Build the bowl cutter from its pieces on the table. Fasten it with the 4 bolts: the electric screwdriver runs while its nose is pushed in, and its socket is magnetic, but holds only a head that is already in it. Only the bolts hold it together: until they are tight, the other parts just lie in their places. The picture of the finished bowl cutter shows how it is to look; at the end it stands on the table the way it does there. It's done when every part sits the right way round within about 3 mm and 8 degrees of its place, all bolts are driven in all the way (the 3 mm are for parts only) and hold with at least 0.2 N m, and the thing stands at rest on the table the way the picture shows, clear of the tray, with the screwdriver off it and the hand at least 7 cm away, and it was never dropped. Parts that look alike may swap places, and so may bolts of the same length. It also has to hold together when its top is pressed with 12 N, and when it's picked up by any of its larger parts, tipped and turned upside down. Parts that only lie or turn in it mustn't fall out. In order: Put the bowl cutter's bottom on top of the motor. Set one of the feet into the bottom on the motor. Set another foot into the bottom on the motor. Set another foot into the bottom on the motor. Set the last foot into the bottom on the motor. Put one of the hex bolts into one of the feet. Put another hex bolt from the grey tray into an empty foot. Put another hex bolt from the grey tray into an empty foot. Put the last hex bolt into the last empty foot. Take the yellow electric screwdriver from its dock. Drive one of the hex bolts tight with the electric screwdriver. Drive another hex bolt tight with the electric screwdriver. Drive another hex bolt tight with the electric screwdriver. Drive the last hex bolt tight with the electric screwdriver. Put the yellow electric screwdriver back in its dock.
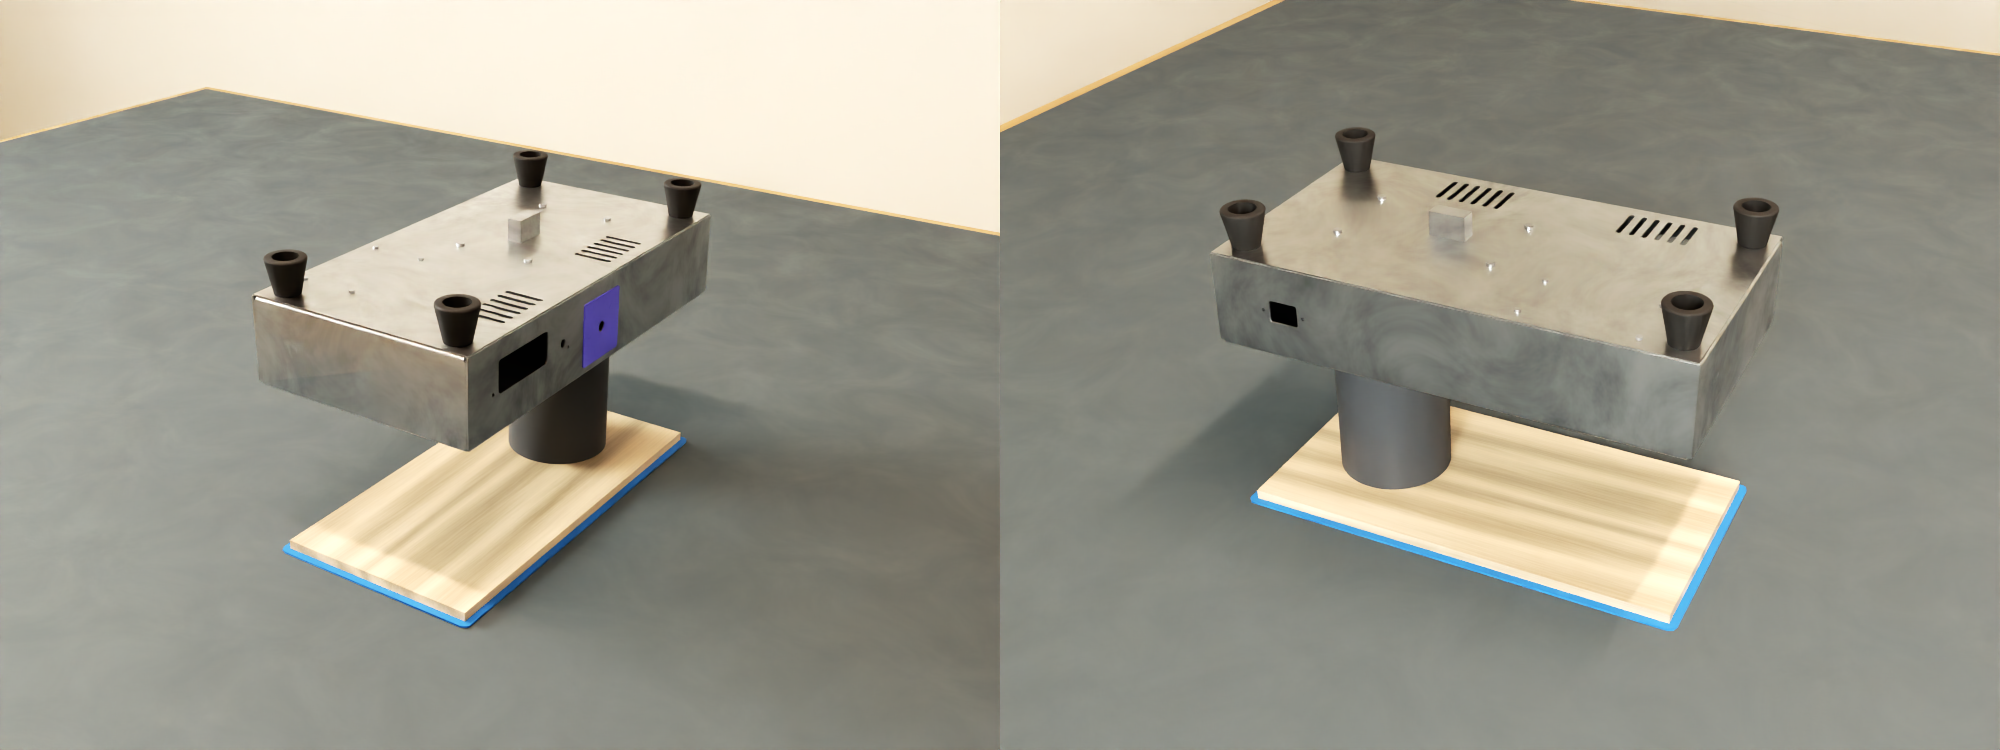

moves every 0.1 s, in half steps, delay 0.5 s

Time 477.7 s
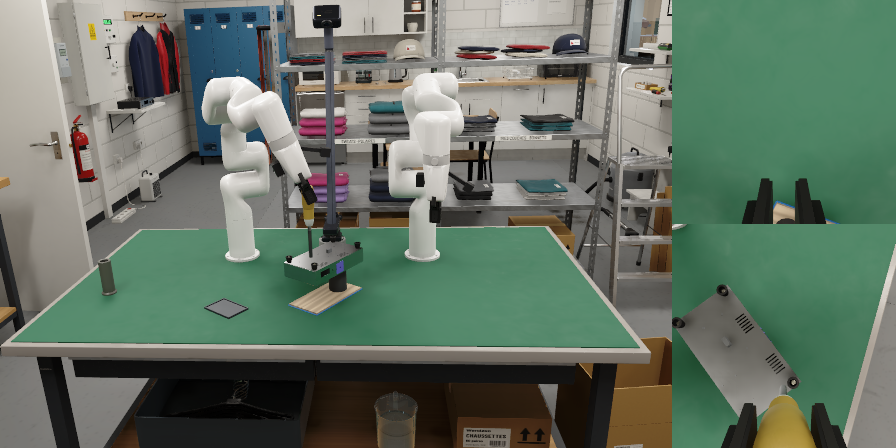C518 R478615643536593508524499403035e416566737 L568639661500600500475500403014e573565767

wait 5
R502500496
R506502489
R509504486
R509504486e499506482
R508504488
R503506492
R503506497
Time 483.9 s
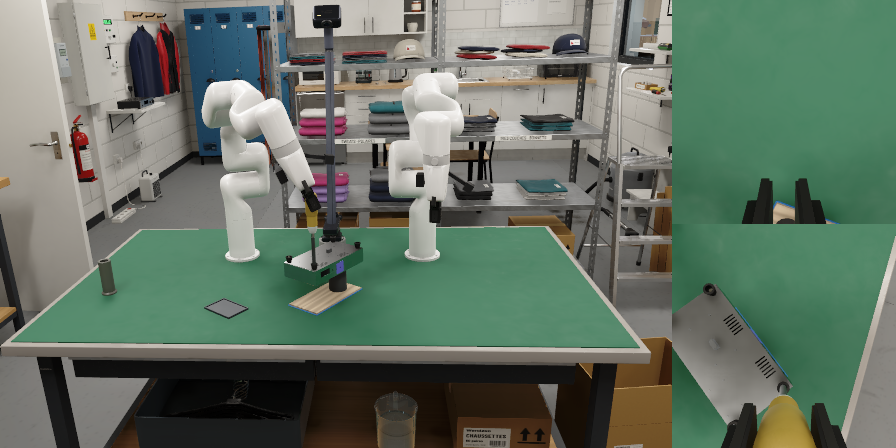C518 R480620639536593508524499403035e416567733 L568639661500600500475500403014e573565767

hold
hold
hold
hold
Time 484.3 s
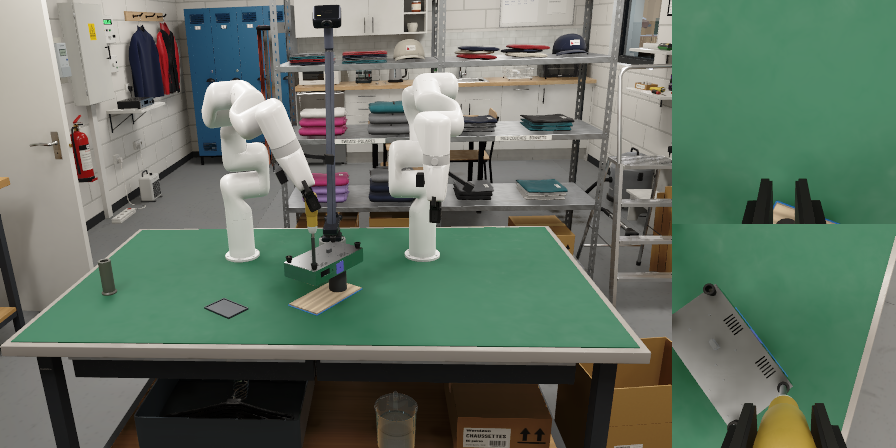C518 R480620639536593508524499403035e417567733 L568639661500600500475500403014e573565767

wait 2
R500504500
R500506500
R500510500
hold
R500510500
R500510500
R500512500
hold
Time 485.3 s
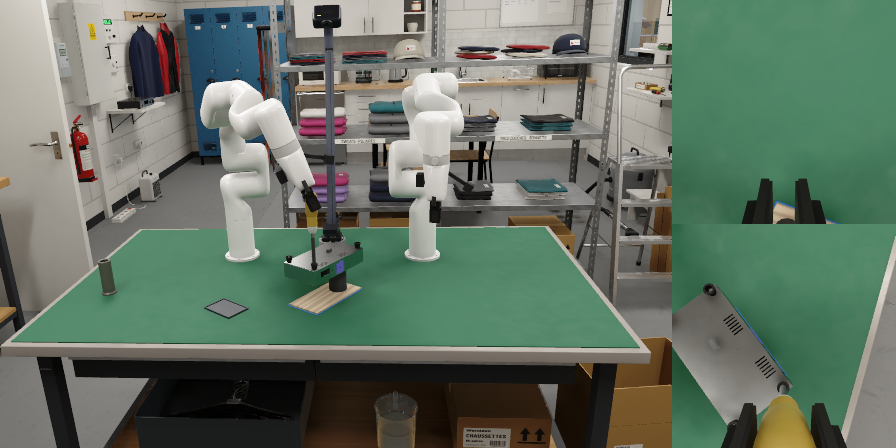C518 R480620639536593508524499403035e415567732 L568639661500600500475500403014e573565767

R500512500
hold
R500512500
R500512500
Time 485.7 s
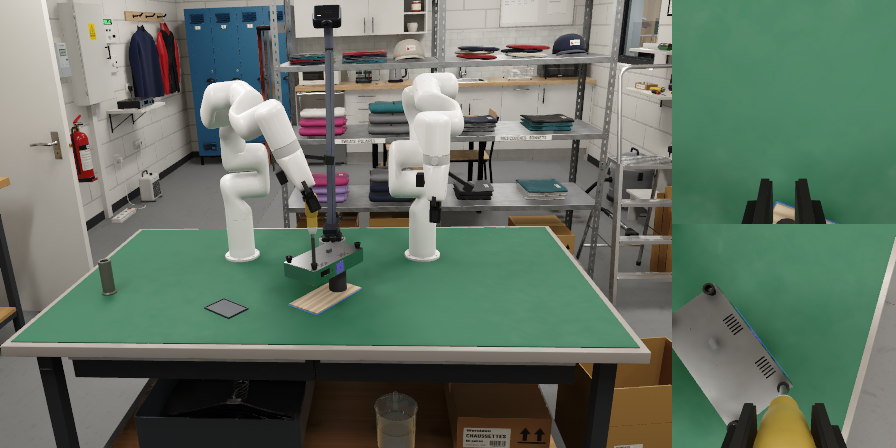C518 R480620639536593508524499403035e415567732 L568639661500600500475500403014e573565767

hold
R500514500
hold
hold
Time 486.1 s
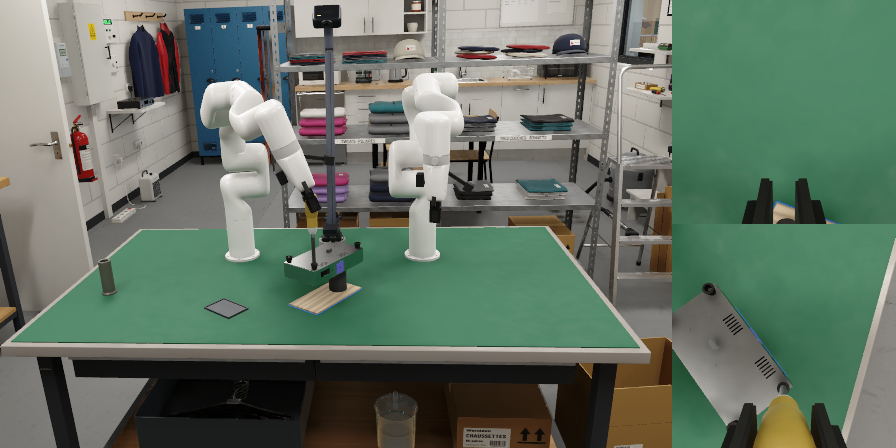C518 R480620639536593508524499403035e415567732 L568639661500600500475500403014e573565767

hold
hold
R500512500
hold
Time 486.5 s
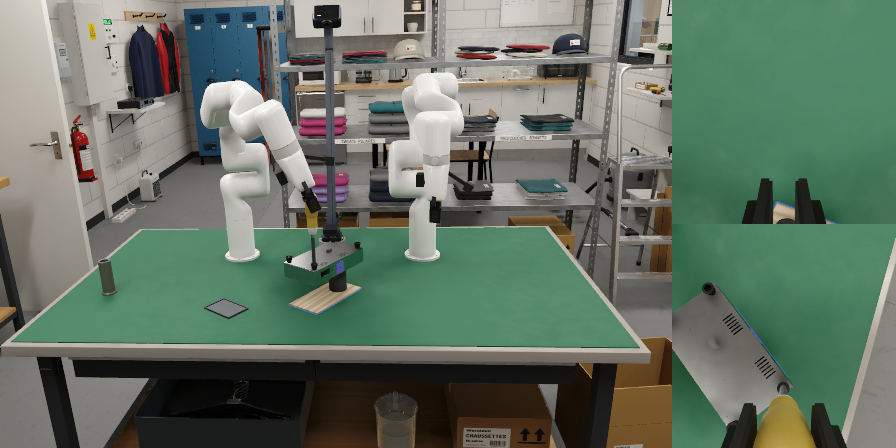C518 R480620639536593508524499403035e415567732 L568639661500600500475500403014e573565767

R500514500
hold
hold
hold
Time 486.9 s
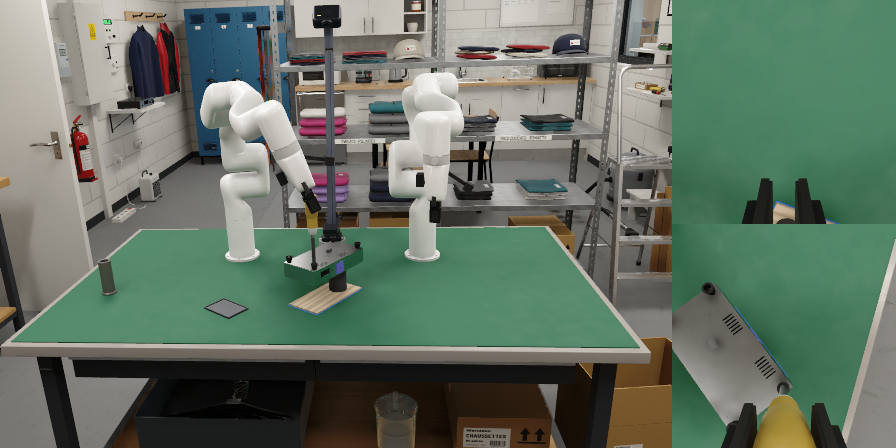C518 R480621639536593508524499403035e415567732 L568639661500600500475500403014e573565767

hold
hold
hold
hold
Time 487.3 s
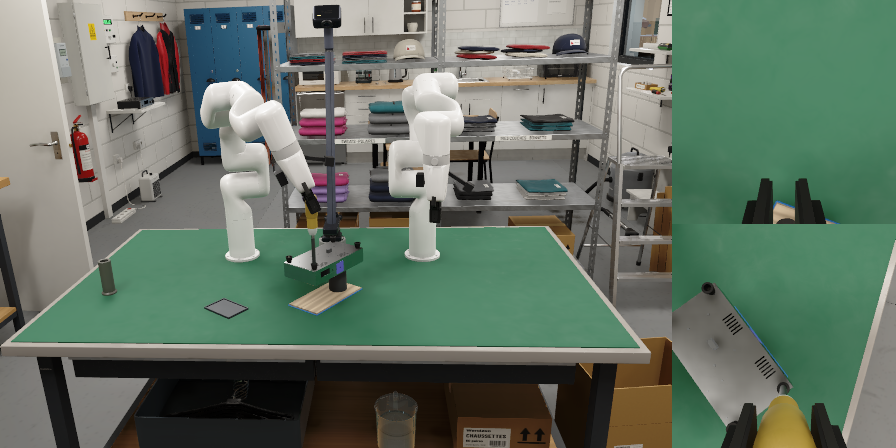C518 R480621639536593508524499403035e415567732 L568639661500600500475500403014e573565767

hold
R500512500
hold
R500512500
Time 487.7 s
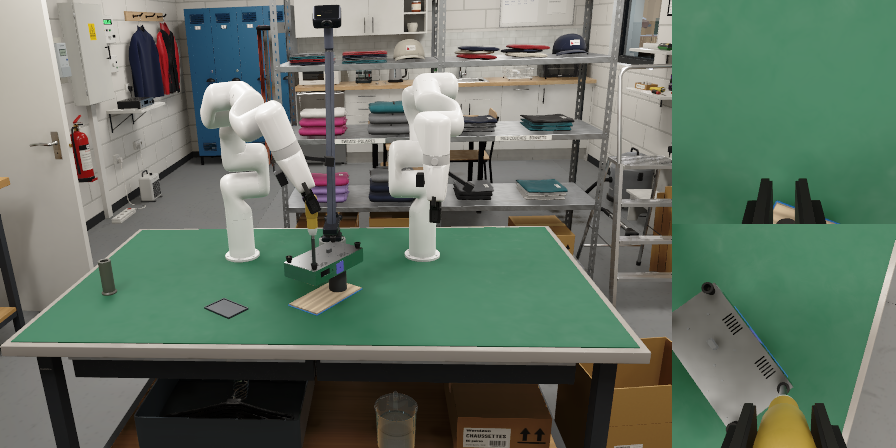C518 R480621639536593508524499403035e415567732 L568639661500600500475500403014e573565767

hold
R500512500
hold
R500512500
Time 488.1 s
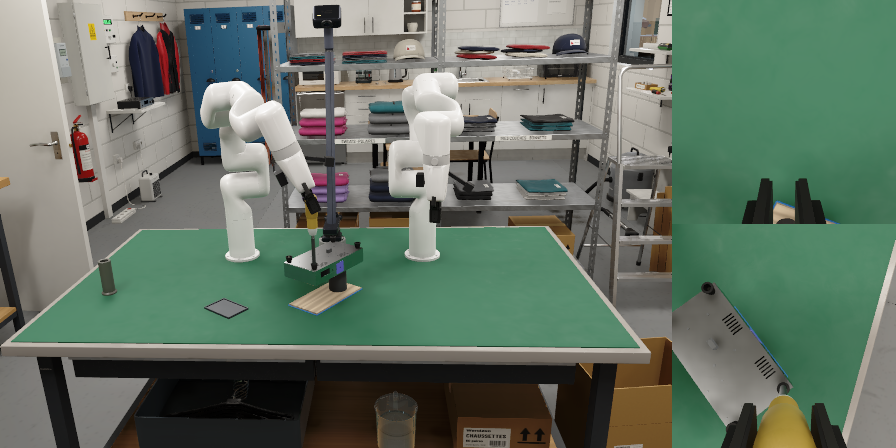C518 R480621639536593508524500403035e415567732 L568639661500600500475500403014e573565767

hold
R500514500
hold
hold
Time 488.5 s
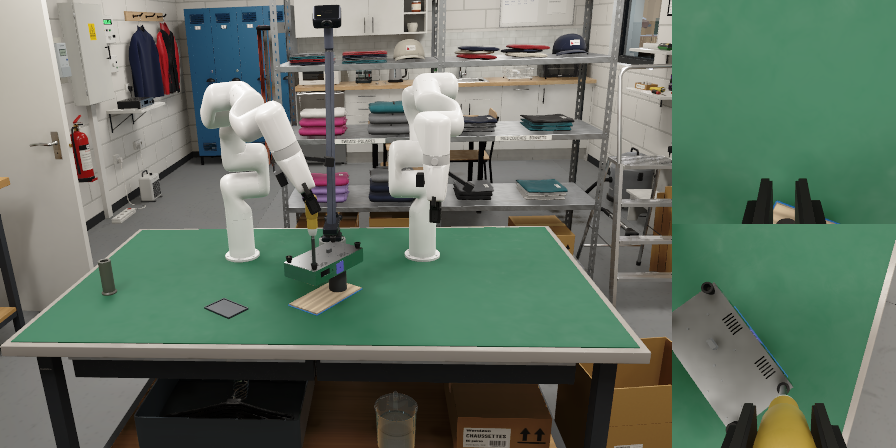C518 R480621639536593508524500403035e415567732 L568639661500600500475500403014e573565767

hold
hold
hold
hold
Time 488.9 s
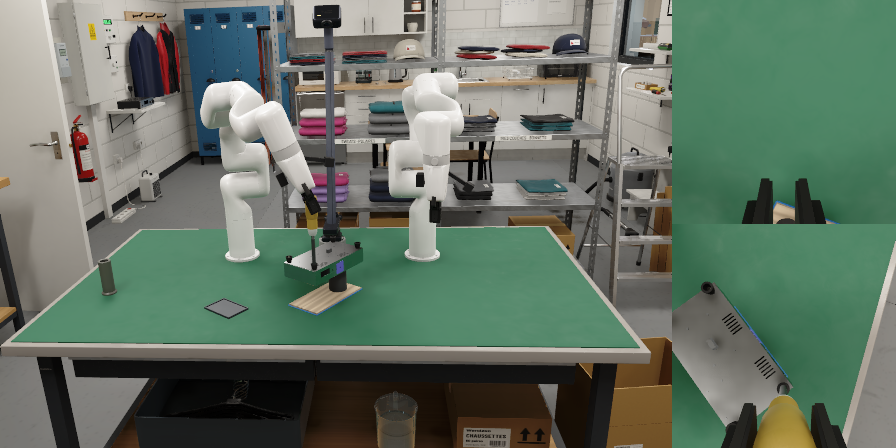C518 R480621639536593508524500403035e415567732 L568639661500600500475500403014e573565767

hold
hold
R500512500
hold
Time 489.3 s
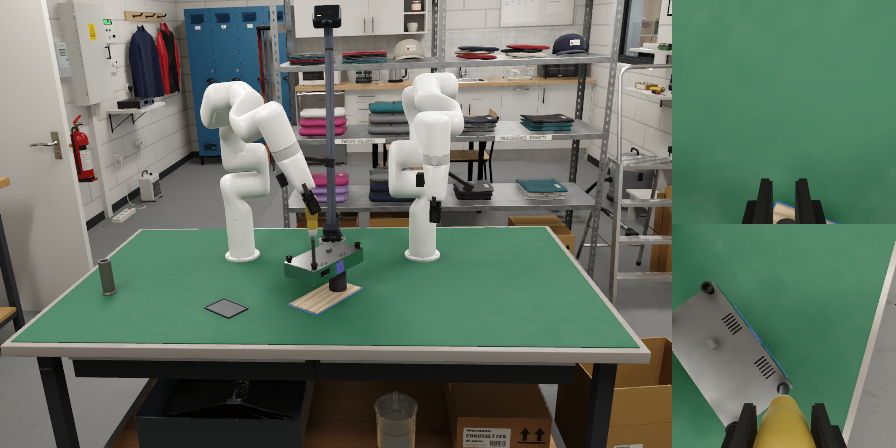C518 R480622639536593508524500403035e415567732 L568639661500600500475500403014e573565767

hold
R500512500
hold
R500512500
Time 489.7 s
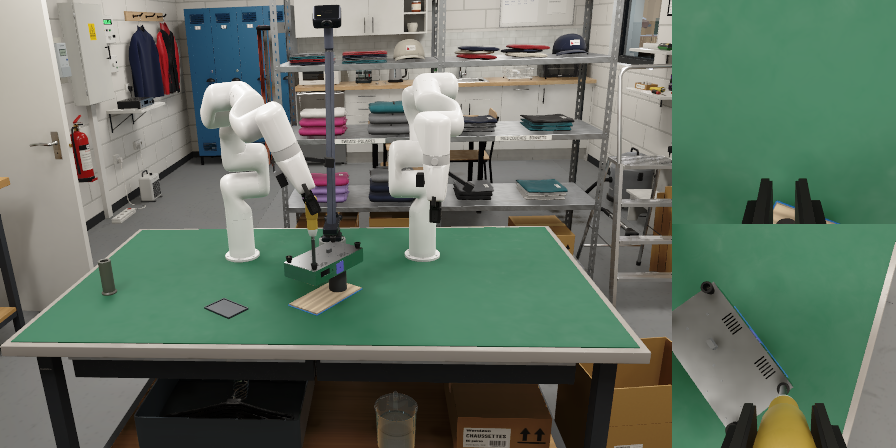C518 R480622639536593508524500403035e415567732 L568639661500600500475500403014e573565767

R500512500
hold
hold
hold
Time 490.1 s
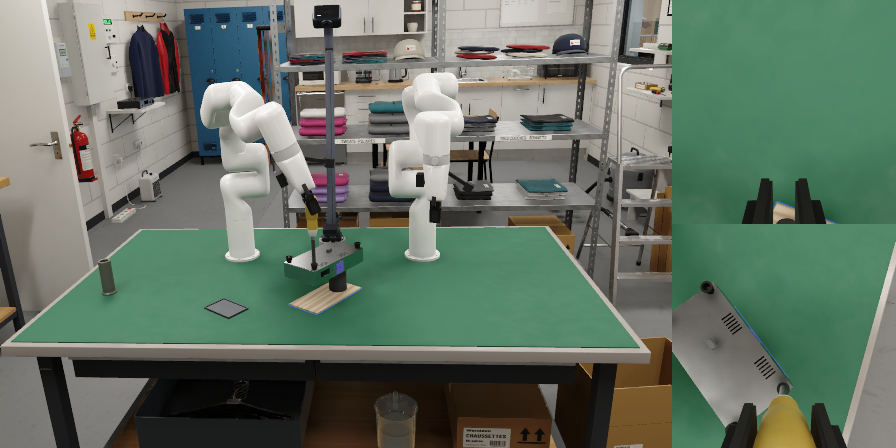C518 R480622639536593508524500403035e415567732 L568639661500600500475500403014e573565767

hold
hold
Re489500500
hold
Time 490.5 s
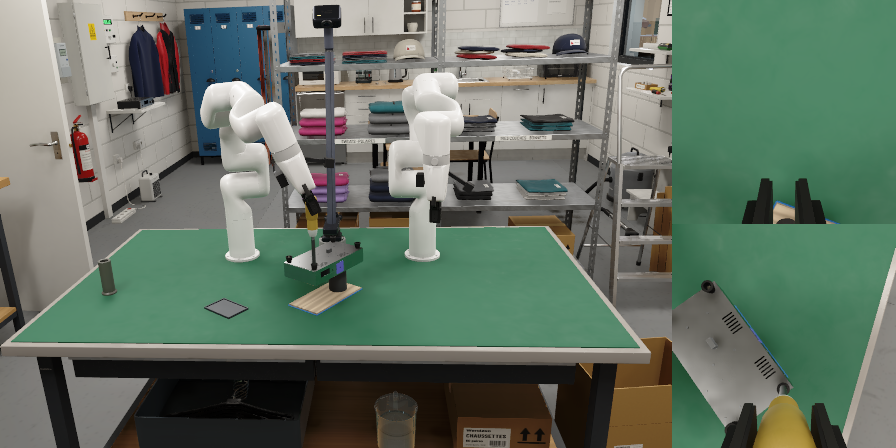C518 R480622639536593509525499403035e415567732 L568639661500600500475500403014e573565767

hold
R500512500
hold
hold
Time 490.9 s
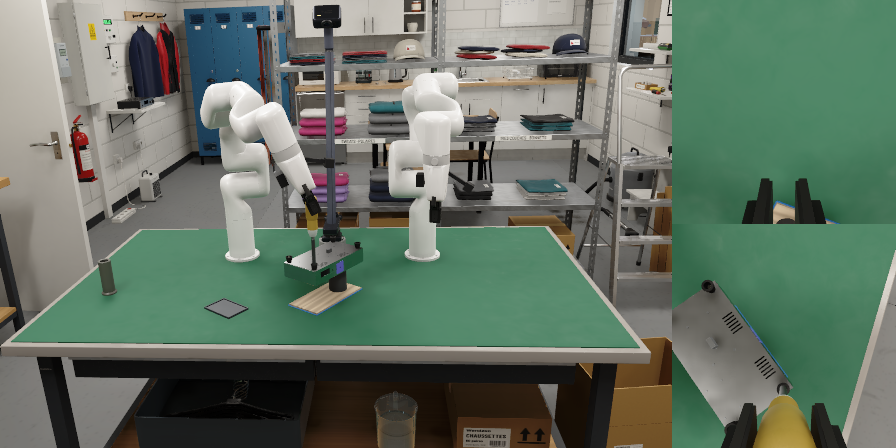C518 R480622639536593509525499403035e416567732 L568639661500600500475500403014e573565767

hold
hold
hold
hold
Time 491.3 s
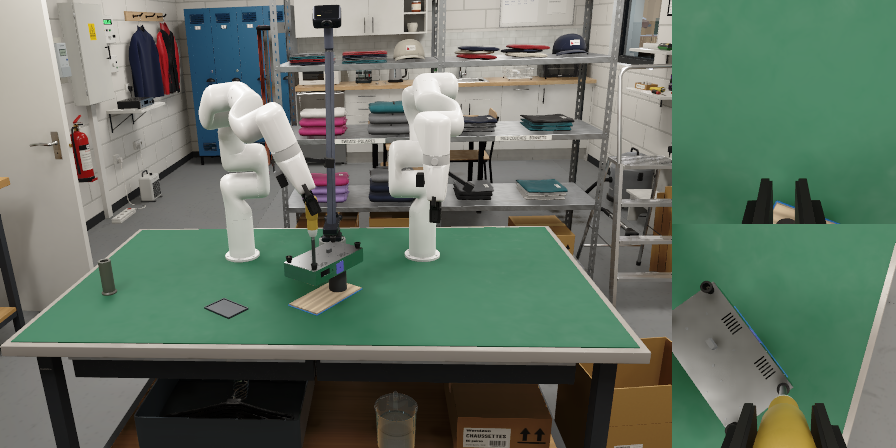C518 R480622639536593508524499403035e414567732 L568639661500600500475500403014e573565767

hold
hold
hold
hold
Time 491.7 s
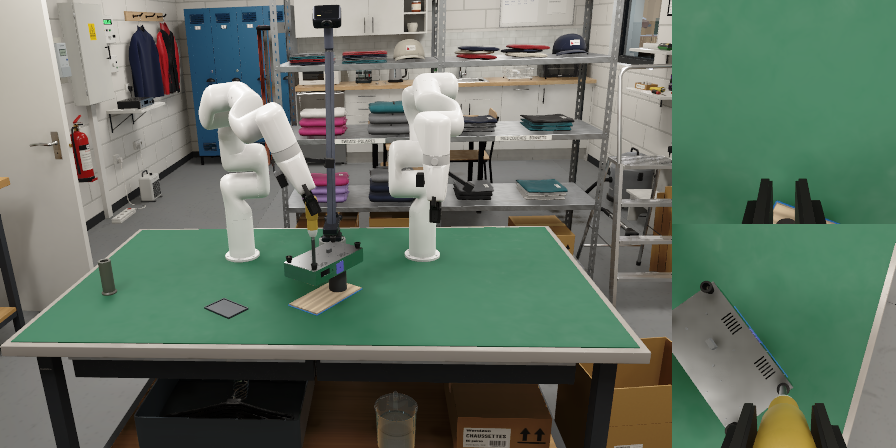C518 R480622639536593508524499403035e414567732 L568639661500600500475500403014e573565767

hold
hold
hold
hold
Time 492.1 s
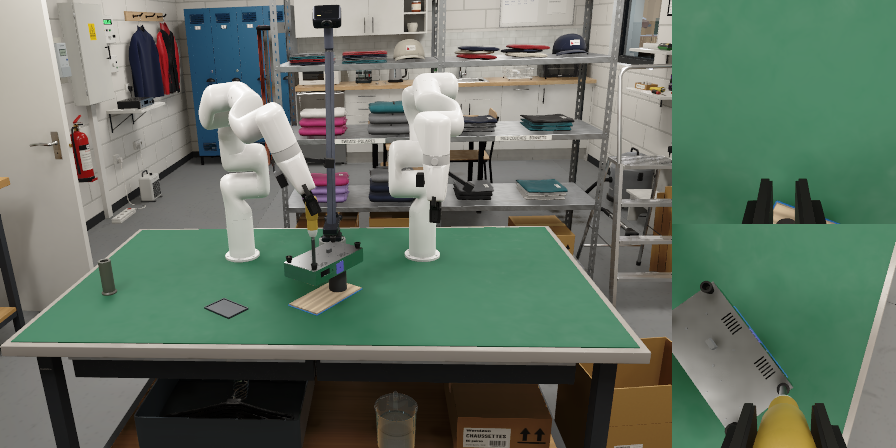C518 R480622639536593508524499403035e414567732 L568639661500600500475500403014e573565767

hold
hold
hold
hold
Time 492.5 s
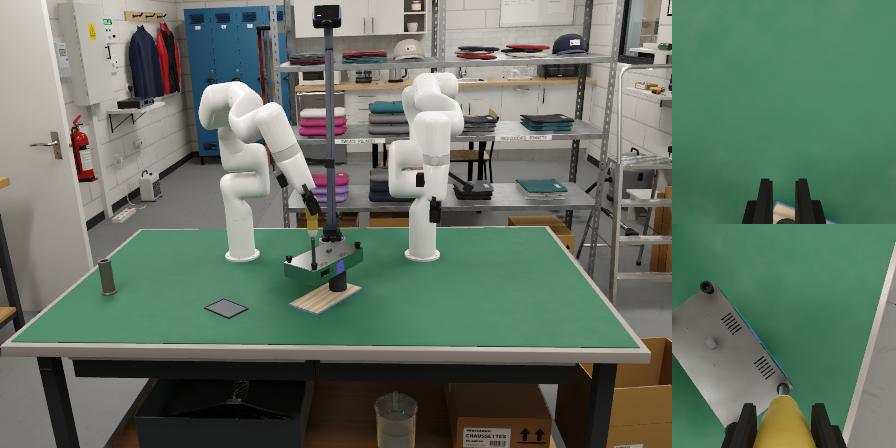C518 R480622639536593508524499403035e414567732 L568639661500600500475500403014e573565767

hold
hold
R500506500
R500498500
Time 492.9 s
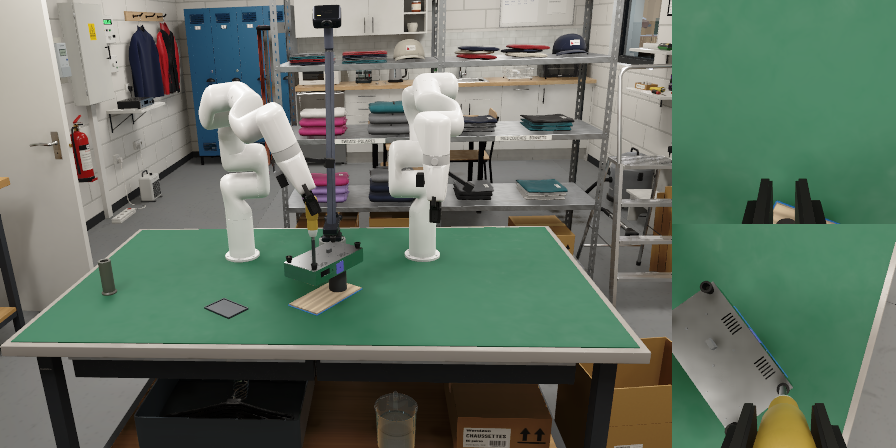C518 R480622639536593508524499403035e414567732 L568639661500600500475500403014e573565767

R499482501
R496460501
R486438508
R467440517
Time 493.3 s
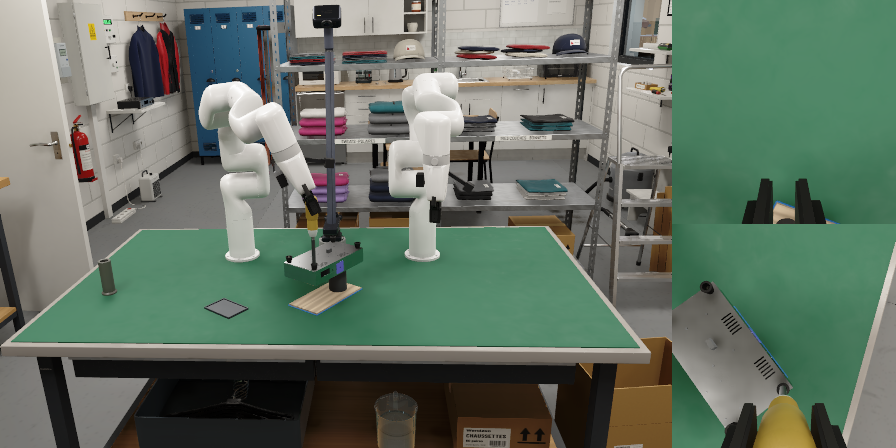C518 R480622639536593508524499403035e414567732 L568639661500600500475500403014e573565767

R445466529
R431480540
R438500541
R449520533
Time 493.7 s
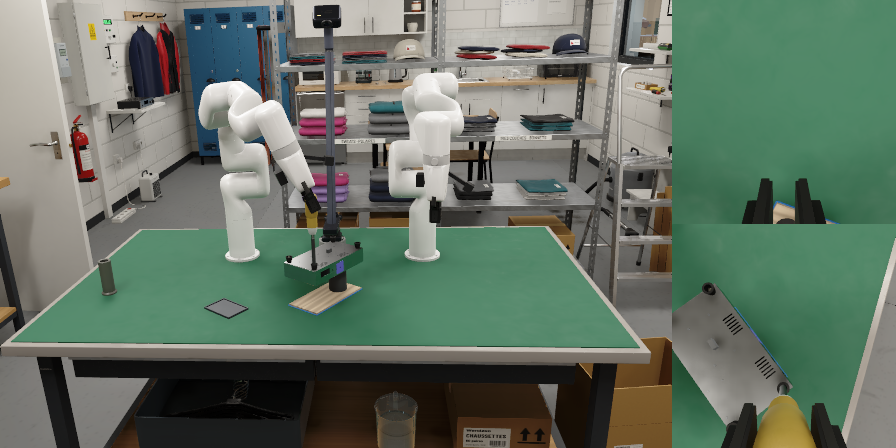C518 R480619640537593508524499403035e414567732 L568639661500600500475500403014e573565767

R467526523
R481518512
R491508505500500500500
R496504501
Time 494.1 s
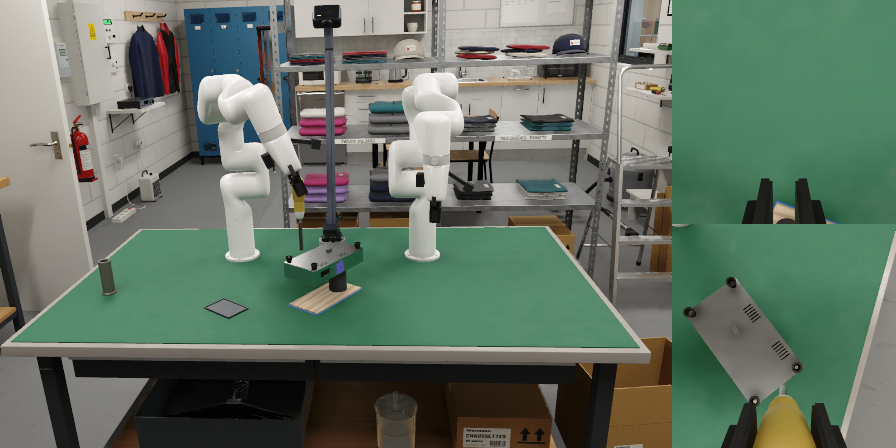C518 R470610645537593508524499403035e412564741 L568639661500600500475500403014e573565767

hold
hold
hold
hold
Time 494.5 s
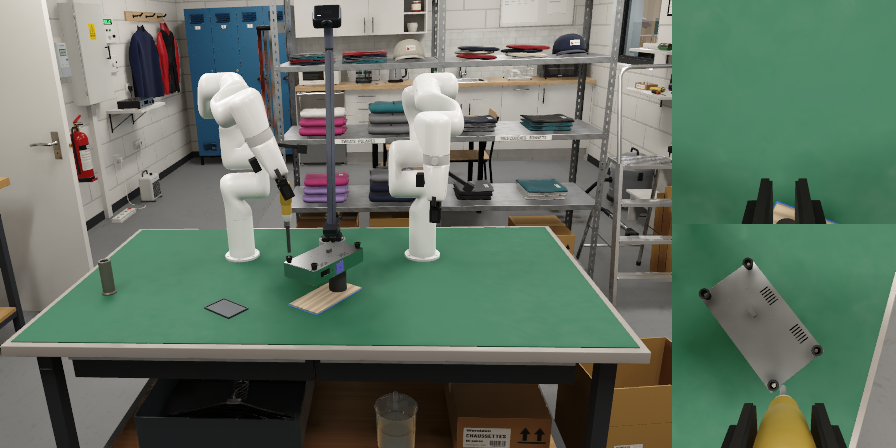C518 R462614651537593508524499403035e410563748 L568639661500600500475500403014e573565767

hold
hold
hold
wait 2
R500502506
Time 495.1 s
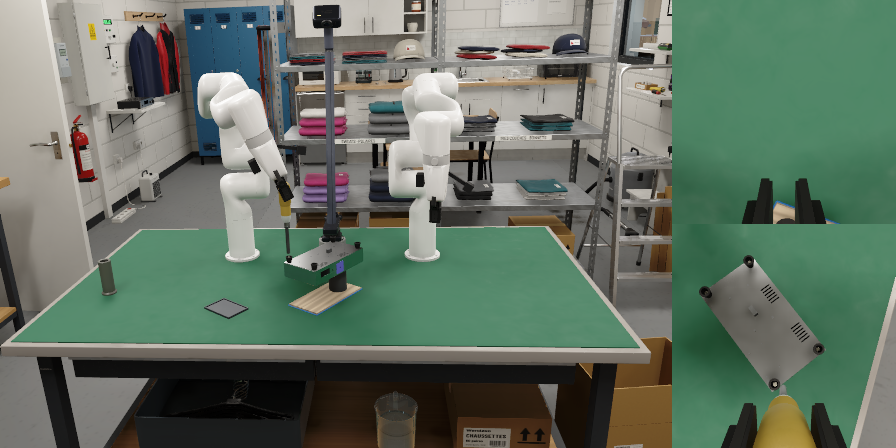C518 R461615651537593508524499403035e410563749 L568639661500600500475500403014e573565767

R499504514
R499504517
R499504514
R500508508
R501506504
R500504503
R499502501
hold
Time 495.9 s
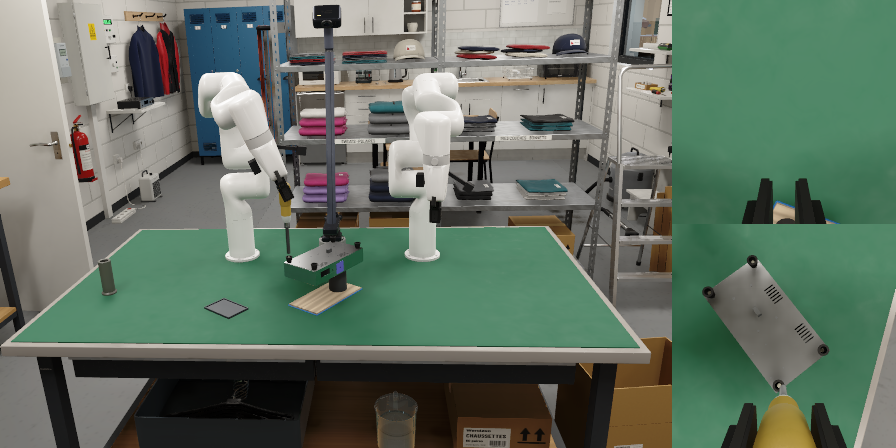C518 R461616653537593508524499403035e410562751 L568639661500600500475500403014e573565767

hold
hold
hold
hold
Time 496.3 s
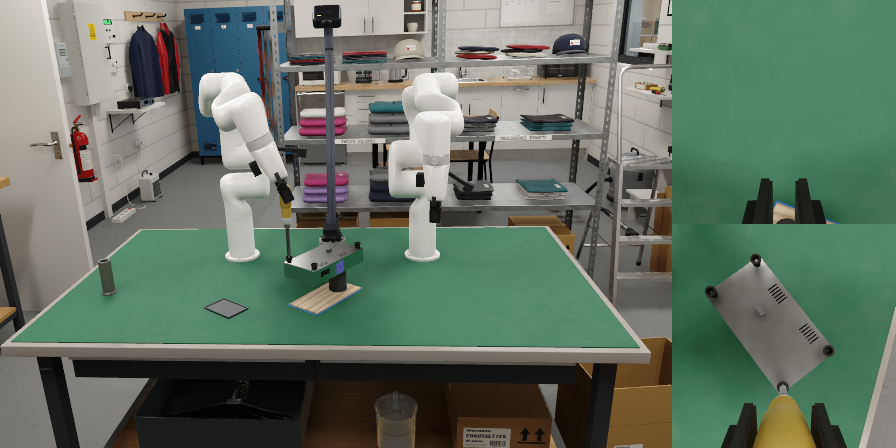C518 R461617655537593508524499403035e410562753 L568639661500600500475500403014e573565767

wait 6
R500500500
hold
R500502500
hold
hold
R500500500
R500502500
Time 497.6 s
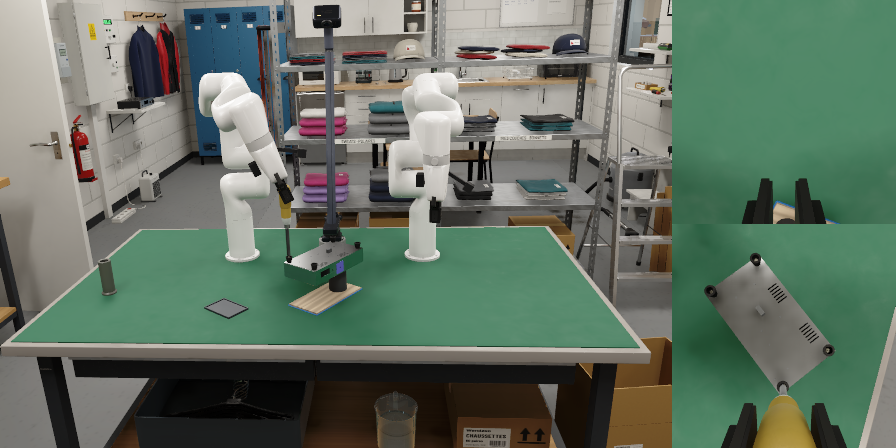C518 R461618654537593508524499403035e410562753 L568639661500600500475500403014e573565767

hold
R500500500
R500500500
hold
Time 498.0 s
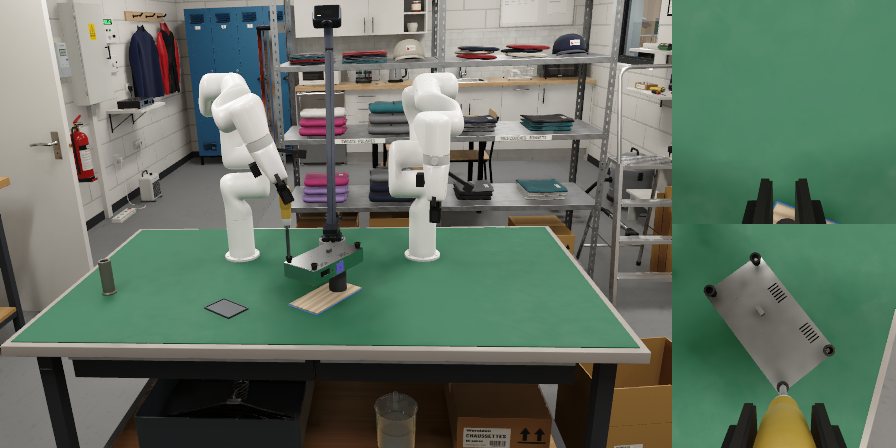C518 R461618654537593508524499403035e410562753 L568639661500600500475500403014e573565767

R500500500
hold
R500500500
R500500500
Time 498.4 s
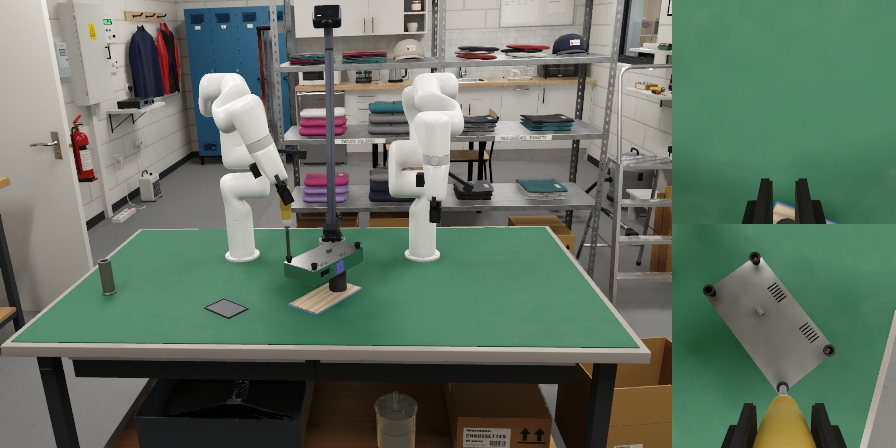C518 R461619654537593508524499403035e410562753 L568639661500600500475500403014e573565767

hold
hold
R500500500
hold
hold
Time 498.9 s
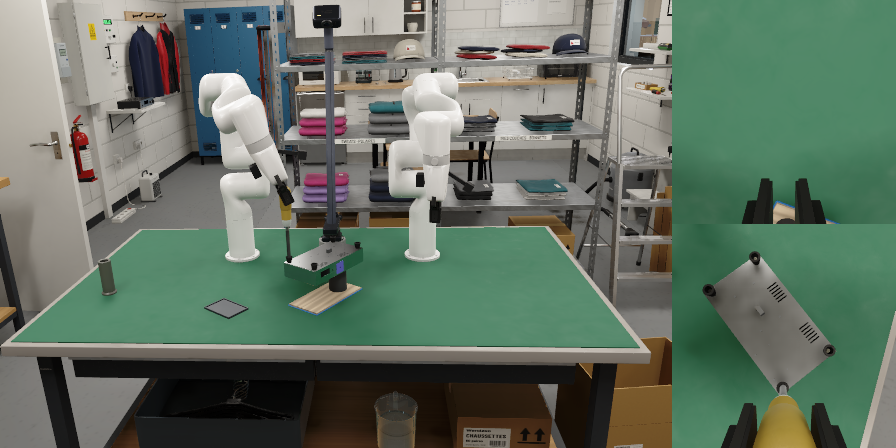C518 R461619654537593508524499403035e410562753 L568639661500600500475500403014e573565767

hold
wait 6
R500500503
R498500504
hold
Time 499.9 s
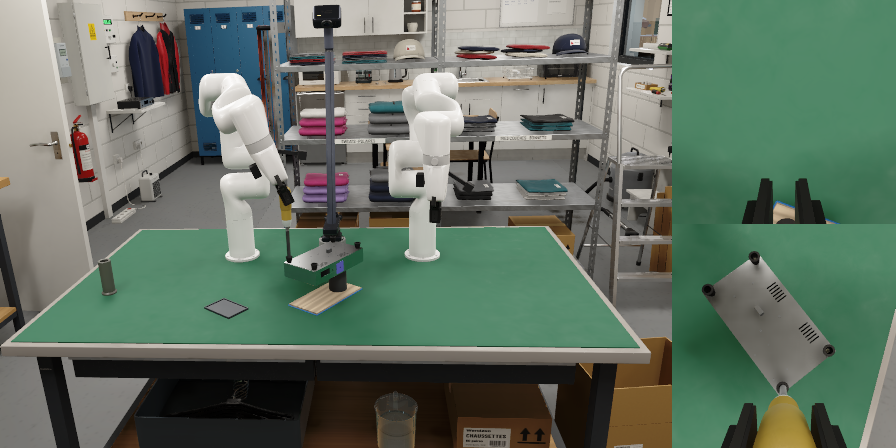C518 R461619654537593508524499403035e410562753 L568639661500600500475500403014e573565767

hold
hold
hold
hold
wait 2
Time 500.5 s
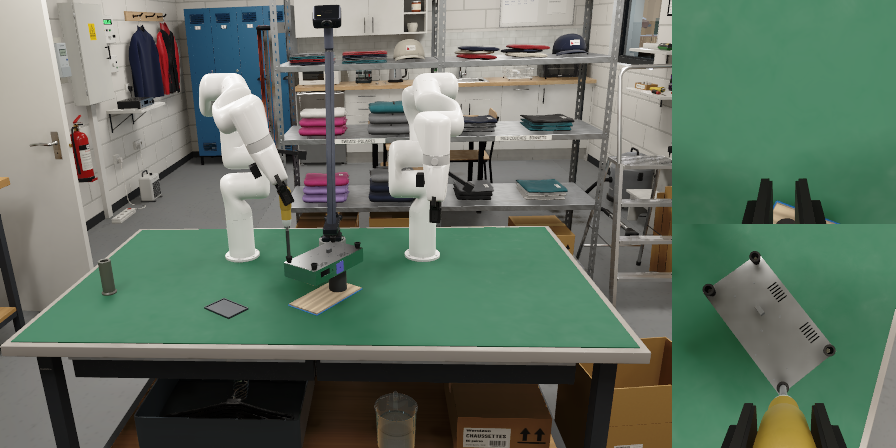C518 R461619655537593508524499403035e410562753 L568639661500600500475500403014e573565767

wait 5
R500502500
R500504500
R501508501
R500508503
R500508503
R499510501
hold
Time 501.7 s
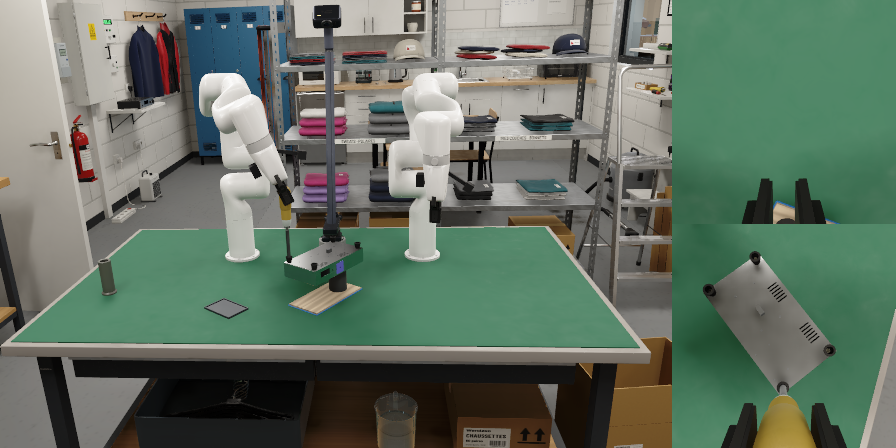C518 R461619655537593508524499403035e410562753 L568639661500600500475500403014e573565767

R500506500
R500508500
R500510500
R500510500
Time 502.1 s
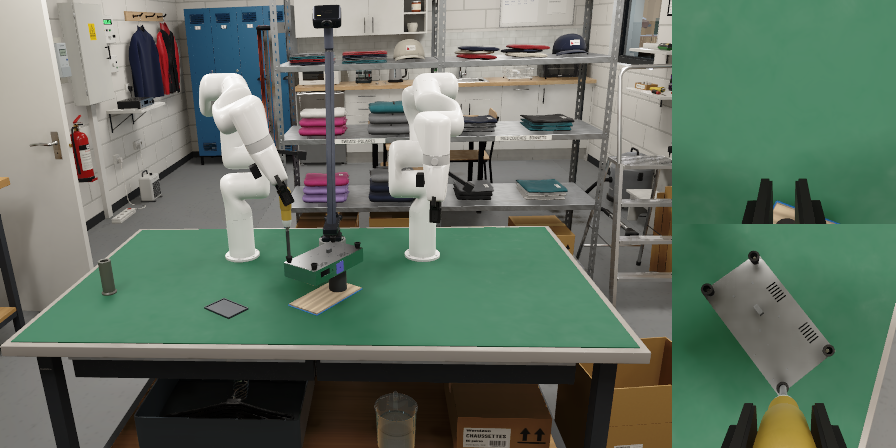C518 R461619655537593507523498403035e410562754 L568639661500600500475500403014e573565767

hold
R500510500
hold
R500510500
